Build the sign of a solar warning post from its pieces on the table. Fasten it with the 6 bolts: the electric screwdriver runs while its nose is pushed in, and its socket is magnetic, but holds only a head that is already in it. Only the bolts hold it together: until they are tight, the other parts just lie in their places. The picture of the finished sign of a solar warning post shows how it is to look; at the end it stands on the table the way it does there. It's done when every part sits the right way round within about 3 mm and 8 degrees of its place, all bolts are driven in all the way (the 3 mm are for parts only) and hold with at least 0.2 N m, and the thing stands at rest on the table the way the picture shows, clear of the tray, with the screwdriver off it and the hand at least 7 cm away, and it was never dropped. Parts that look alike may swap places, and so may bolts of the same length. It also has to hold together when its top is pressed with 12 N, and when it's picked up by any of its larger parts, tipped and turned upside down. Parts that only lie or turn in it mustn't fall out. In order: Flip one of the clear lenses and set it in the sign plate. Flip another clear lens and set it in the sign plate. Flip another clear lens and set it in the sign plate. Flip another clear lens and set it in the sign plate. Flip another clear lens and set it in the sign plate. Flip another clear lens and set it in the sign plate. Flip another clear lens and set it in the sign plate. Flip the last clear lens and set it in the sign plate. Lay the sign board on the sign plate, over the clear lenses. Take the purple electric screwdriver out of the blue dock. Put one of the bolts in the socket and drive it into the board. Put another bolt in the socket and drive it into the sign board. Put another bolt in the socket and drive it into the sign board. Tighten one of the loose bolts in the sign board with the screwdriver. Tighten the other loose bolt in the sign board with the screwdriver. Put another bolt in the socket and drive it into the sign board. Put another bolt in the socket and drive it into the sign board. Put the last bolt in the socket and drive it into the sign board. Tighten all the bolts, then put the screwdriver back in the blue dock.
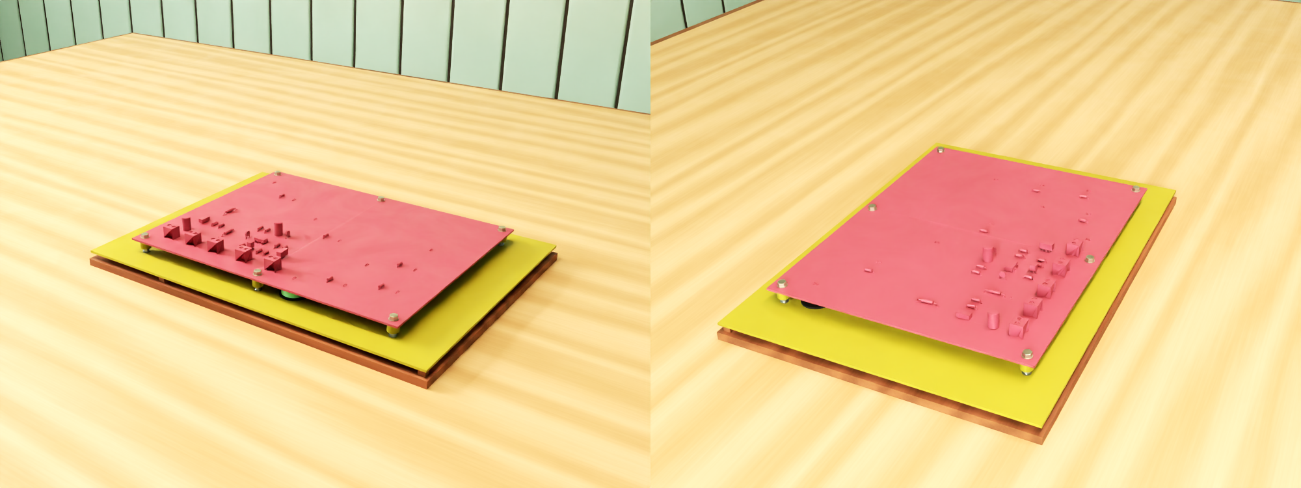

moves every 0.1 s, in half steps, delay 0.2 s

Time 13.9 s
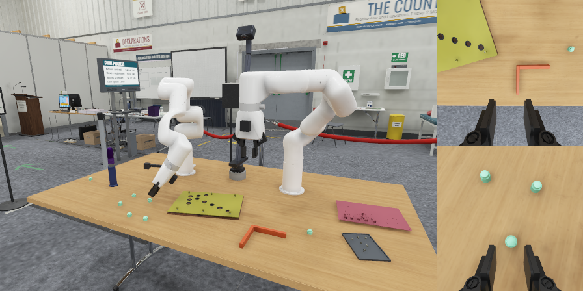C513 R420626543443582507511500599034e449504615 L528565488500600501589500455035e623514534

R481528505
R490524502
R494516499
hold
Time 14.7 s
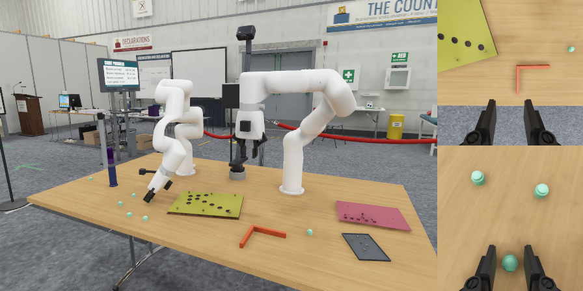C513 R415633544443582507512500599034e448506611 L528565488500600501589500455035e623514534

R500500500
hold
hold
hold
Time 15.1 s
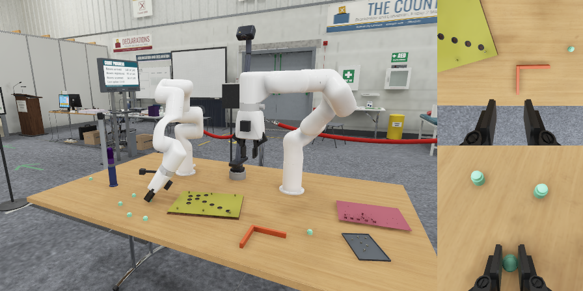C513 R415633544443582507512500599019e448506611 L528565488500600501589500455035e623514534

hold
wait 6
L500496502500496500500
L499488508502488502500
L497478517503480506500e502486522
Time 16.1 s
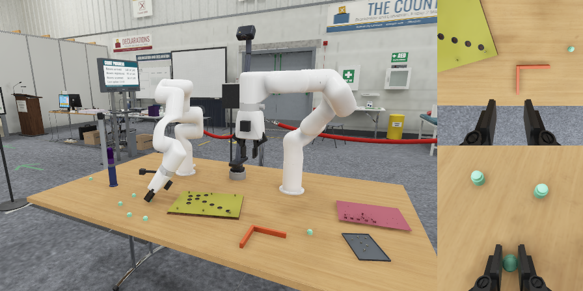C513 R415633544443582507512500599019e448506611 L528565488500600501590500457035e623514534

L496470523505470507500
L491464532507460507500e497476543
L488460539510450508500e493470552
L480458546512444510500e488468559
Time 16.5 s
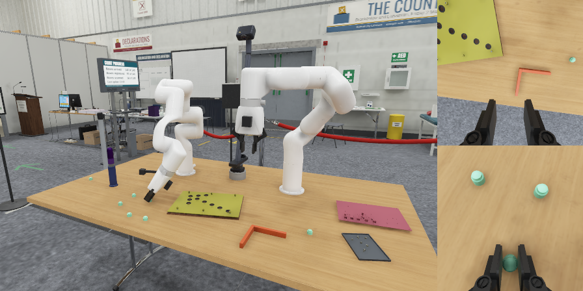C513 R415633544443582507512500599019e448506611 L527560493495600504597505475035e623511540

L472462551516438509500e482468560
L463464555521430506500e472468562
L451472557525424506500e462468561
L441480557531416505500e452470561
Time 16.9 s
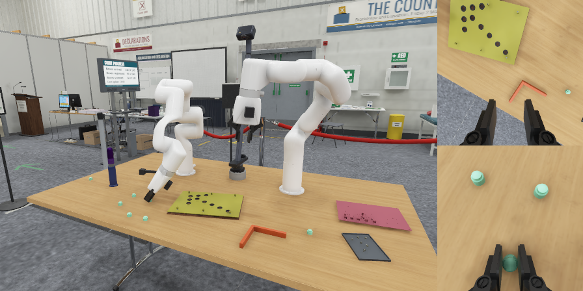C513 R415633544443582507512500599019e448506611 L520551504486598511596511527035e620504552

L432496554535414502500e442474555
L425508546542410499500e433478546
L419520536548408496500e427482533
L415530523554406493500e422488520
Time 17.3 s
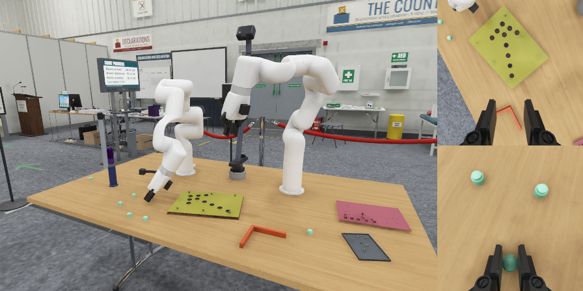C513 R415633544443582507512500599019e448506611 L508550514476595522568500574035e608499564

L411542511559402490500
L414550497563404489500
L420552481567404488500
L426554470573406487500
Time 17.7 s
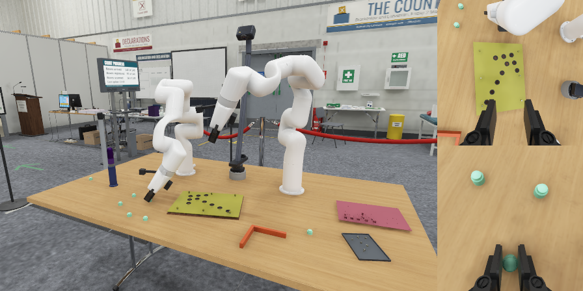C513 R415633544443582507512500599019e448506611 L490557517462585538507462592035e592497565

L436552458573410487500e441512466
L444552449573416489500
L454550443574420491500e465518449
L465550437571426490500
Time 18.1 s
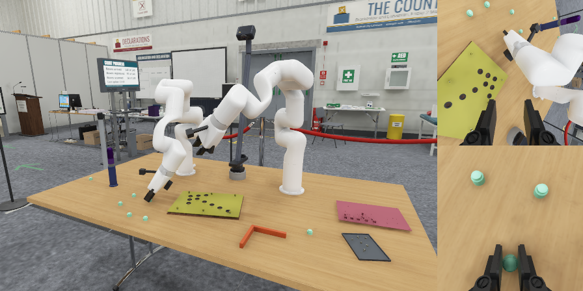C513 R415633544443582507512500599019e448506611 L476568509443567547454426549035e579500559

L474534442564438493500e482518454
L478532445558446496500
L487528447550454497500e495516460
L491520459540464499500
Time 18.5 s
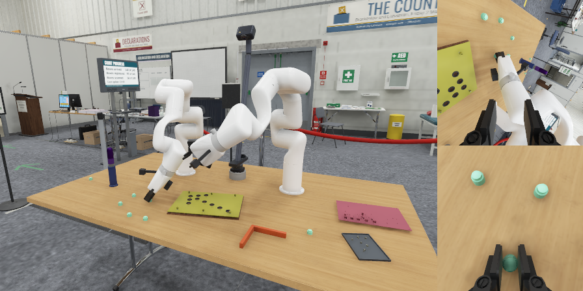C513 R415633544443582507512500599019e448506611 L470577496424548543440423480035e574504549

L497514468528474499500
L499508482518484501500
L500506490508492501500
L501502496
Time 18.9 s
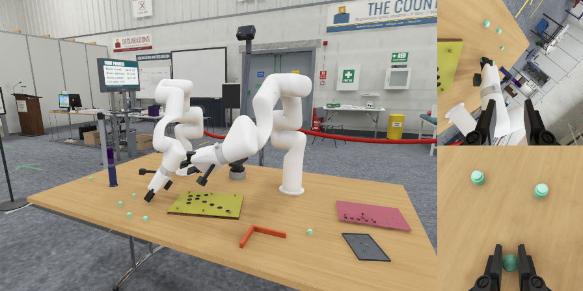C513 R415633544443582507512500599019e448506611 L469580491417541539444429457035e573506544

hold
hold
hold
hold
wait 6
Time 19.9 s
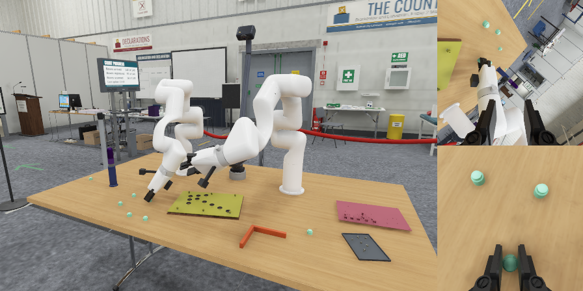C513 R415633544443582507512500599019e448506611 L469580490417540539445429456035e573506544

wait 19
R500494500
R502488500
R504478497498502498500
R507470495497504494500
R512458486490508488500
R521452478484512478500
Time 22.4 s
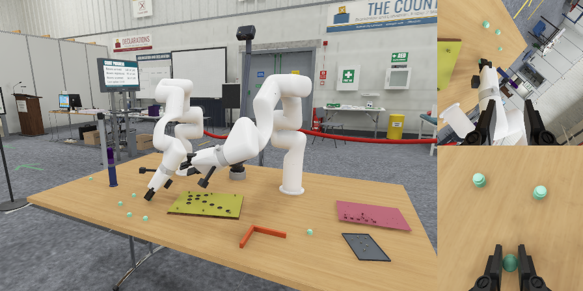C513 R416630544444582506512501599019e448504614 L469580490417540539445429456035e573506544

R531450468476520468500
R540452463472526456500
R551450453466532447500
R554448450468534443500
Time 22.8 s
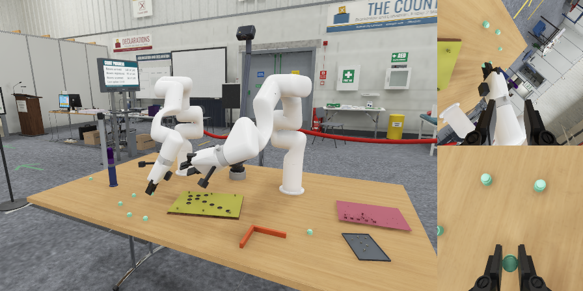C513 R422619538463593499527512596019e446501623 L469580490417540539445429456035e573506544

R558446447469536438500
R554446448475536435500
R554446448478538433500
R556448450484536432500
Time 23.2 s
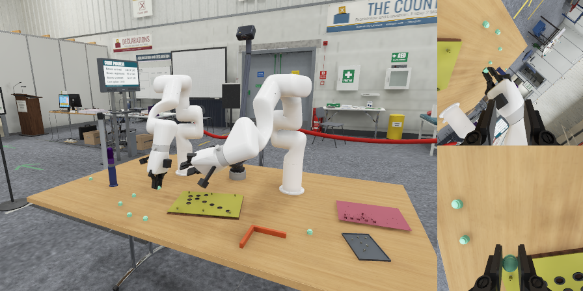C513 R433609527501599484555513582019e445499629 L469580490417540539445429456035e573506544

R560446447490534431500
R560444447494534428500
R560442447498532427500
R556442450501528427500
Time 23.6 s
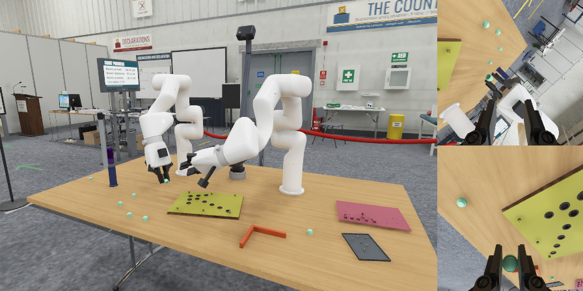C513 R443599518535589472573492568019e444499627 L469580490417540539445429456035e573506544

R554442450506524428500
R551446453508520430500
R546456460509516437500
R535466470508510450500
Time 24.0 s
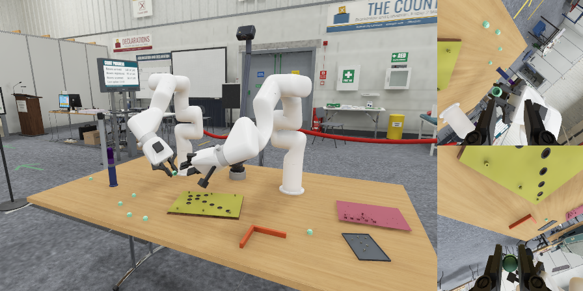C513 R454587508567564464572454552019e441502621 L469580490417540539445429456035e573506544

R526474477506506462500
R518484485504504475500
R507492493
hold
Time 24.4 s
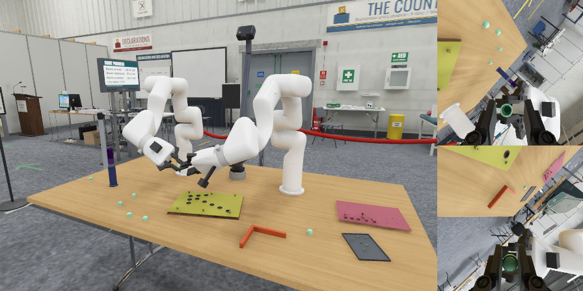C513 R461581502582543461557431545019e439504615 L469580490417540539445429456035e573506544

hold
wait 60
L497500505
L492500510
L487500518
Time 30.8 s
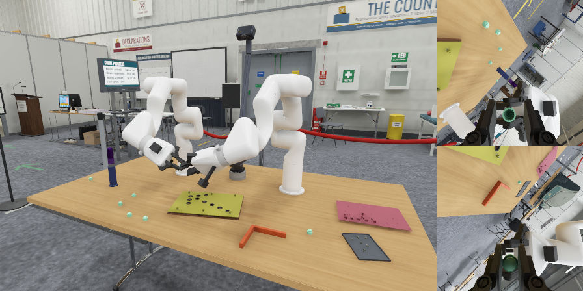C513 R462580502583541461555429544019e439504615 L469580490417540538445429456035e573506544

L487502520
L489502518
L490502514
L495500509
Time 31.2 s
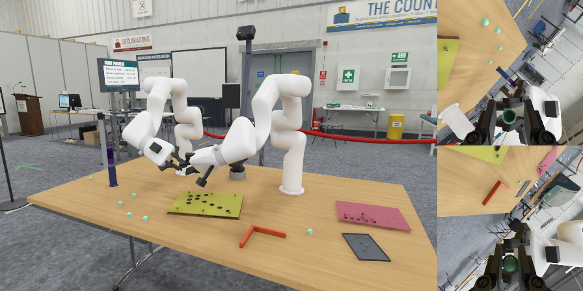C513 R462580502583541461555429544019e439504615 L467580494417540539445429456035e573505545

hold
hold
L500500498500500500476
hold
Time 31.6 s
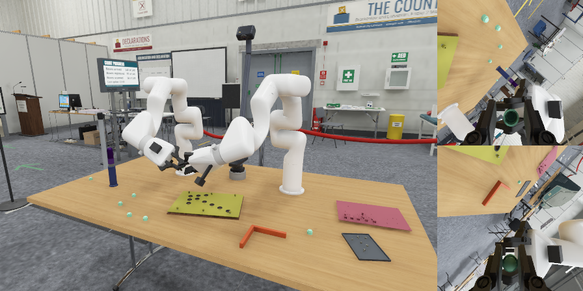C513 R462580502583541461555429544019e439504615 L466580495417540539445429456035e573505546

hold
L500500500
hold
hold
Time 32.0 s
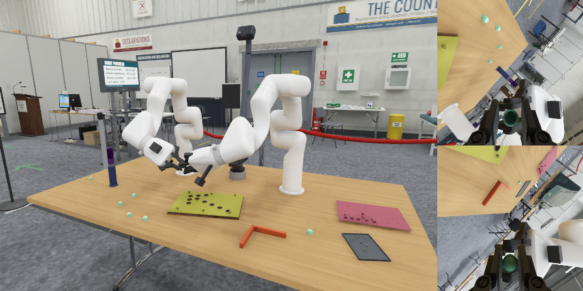C513 R462580502583541461555429544019e439504615 L466580495417540539445429456019e573505546

hold
hold
hold
hold
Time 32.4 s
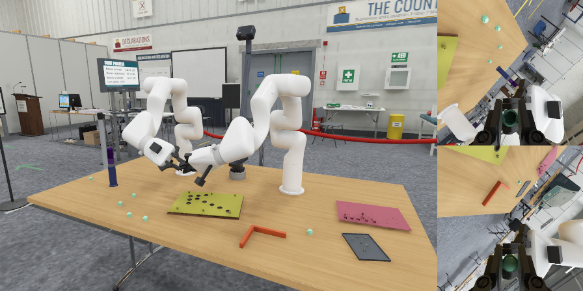C513 R462580502583541461555429544019e439504615 L466580495417540539445429456019e573505546

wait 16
R500500500500500500514
hold
L500500500
R500500500
hold
L504500497500500498500
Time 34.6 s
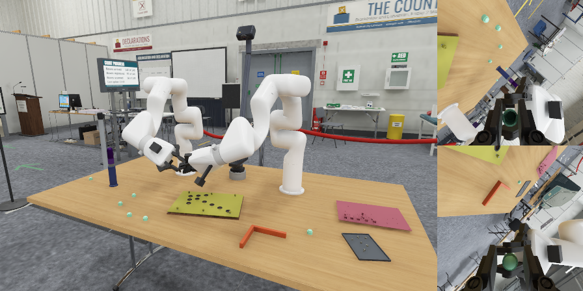C513 R462580502583541461555429544033e439504615 L466580495417540539445429456019e573505546

L506504497501502496500
L511514504501504492500
L517528515502506486500
R497502505 L524542532501508473500
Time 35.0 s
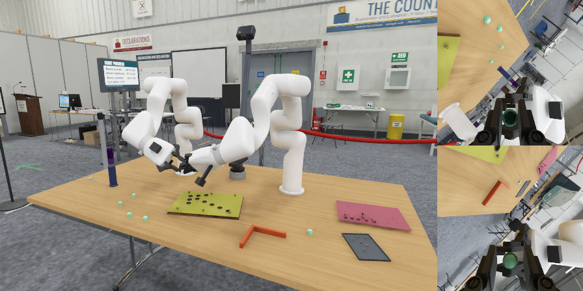C513 R462580502583541461555429544033e439504615 L467581495419542540442431456019e573505545

R492504510500500500504 L528552546502512465500
R484510511501498508500 L533562559500514455500
R477516510503496518500 L536574569497516448500
R471528509503492532500 L542574568490516443500
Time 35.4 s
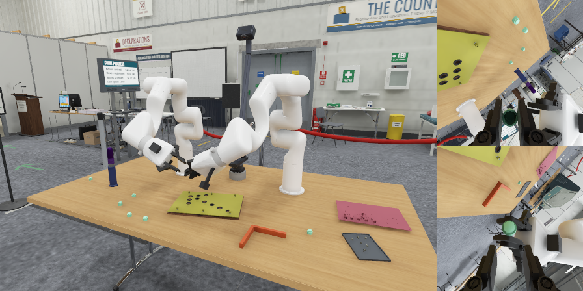C513 R460581503582542461556430544037e439504616 L473592504434559546425447460019e572505547

R465542506506488544497 L551574562485516438500
R462554501510482555500 L558564553475514435500
R460564493513476565500 L559552547466514435500
R457566485516472570507 L553536537455514439500
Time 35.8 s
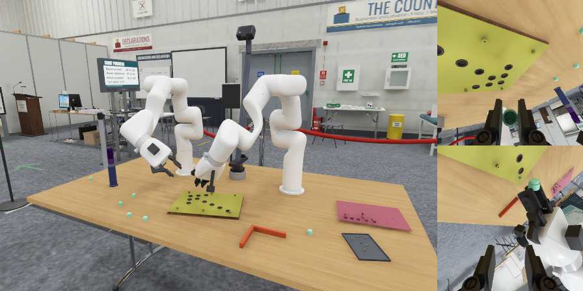C513 R453589505570565470570446547037e440504615 L483607516469584545406480472019e570504552

R456568483519470574500 L549526526444516445500
R456566483521470572500 L534516519436518456500
R458568483522468571500 L517514513429520468500
R456568483526466569500 L495518519426524482500
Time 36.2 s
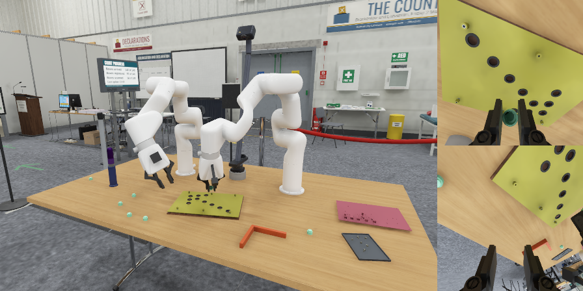C513 R444602502535593491578476558034e443509606 L493613522507599513402509484019e571502560

R457566485532464569500 L475522529426528497500
R457562487534468565500 L461530533435530509500
R461560486535468561500 L457538534446530515500
R466554490534472553500 L463542533462526515500
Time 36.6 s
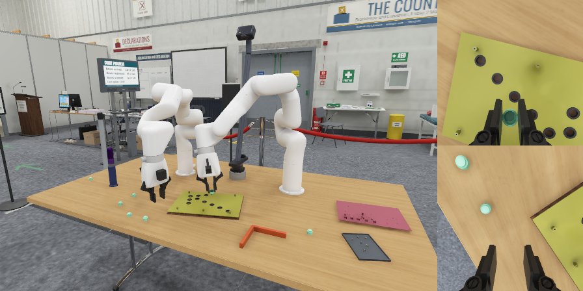C513 R435615499489598514568497573034e451521591 L489617527510592463400509496019e569502566

R472548491530476546500 L469536532474522515500
R480530491522484533500 L481524520486512511500
R484522493516488524500 L490520514493506505500
R491512497510494512500 L496510503
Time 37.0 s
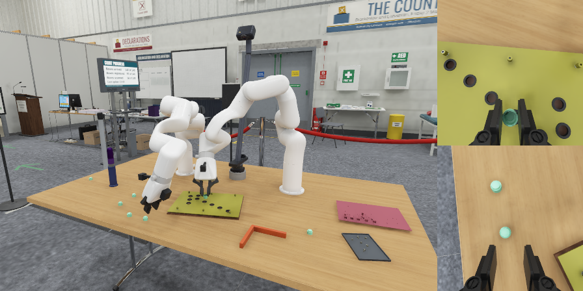C513 R429624496457586528555500584034e458538581 L483625532495583444400501510019e563504568

hold
hold
hold
R500502500
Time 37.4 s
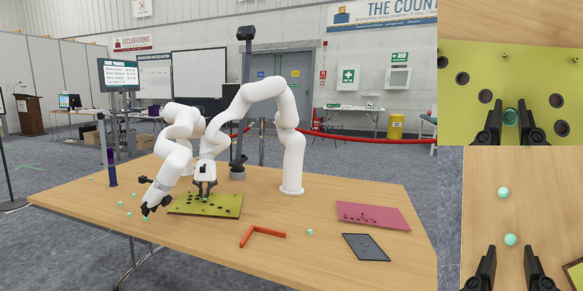C513 R428626496452582530553500585034e459543579 L482626533494582443401500510019e562504568

hold
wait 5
L500502502
L500504502
L499508504
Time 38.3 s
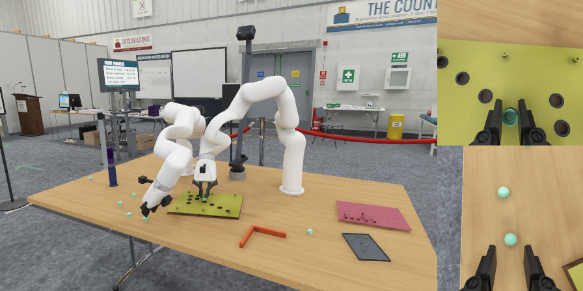C513 R428626496452582530553500585034e459543579 L482626533494582443401500510019e562504568

L498508502
L498508502
L500506500
L500508500
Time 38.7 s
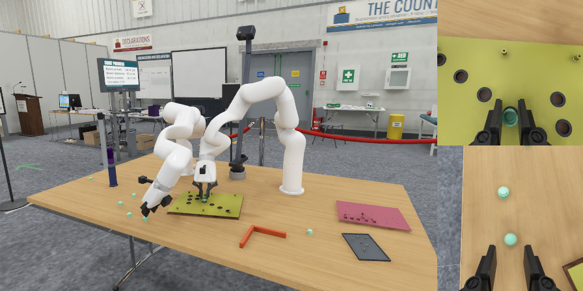C513 R428626496452582530553500585034e459543579 L482627533494582443401500510019e561505568

hold
L500500500
hold
hold
